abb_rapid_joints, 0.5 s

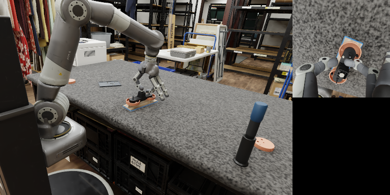R joints 39 12 23 101 -23 85 40, 519 -127 63, -2 13 -99, 14 -98 -13, 16, tips 0 -21 158, 30 125 157, 0 18 160, -30 124 157. Torso joints 449. Base. Camera -236 -680 427, 75 53 -40, 60 -80 7
MoveAbsJ [39.3,11.7,23.1,100.9,-22.5,84.6,40.0], vmax, fine, tool0;
g_MoveTo 15.7;
Set_thumb [0.0,-20.5,157.8];
Set_index [30.3,124.6,157.0];
Set_middle [0.0,18.4,160.2];
Set_ring [-30.3,124.3,157.2];
Set_torso [449.4];
Set_base [0.0,0.0,0.0];

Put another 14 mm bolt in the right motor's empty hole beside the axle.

MoveAbsJ [39.3,12.0,23.0,101.4,-22.2,83.8,40.2], vmax, fine, tool0;
g_MoveTo 15.9;
Set_thumb [0.0,-20.6,158.1];
Set_index [30.3,124.4,157.5];
Set_middle [0.0,18.1,160.1];
Set_ring [-30.3,124.4,157.1];
